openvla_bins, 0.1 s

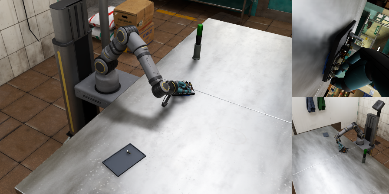R 215 -34 1558, 89 29 36, -12 -60 79, 2, tips 12 29 104, 13 50 105, 6 37 62. Base. Camera 949, 1 -79 -61

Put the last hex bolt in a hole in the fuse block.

126 122 123 128 128 128 6 128 128 128 128 128 128 128 128 128 128 128 128
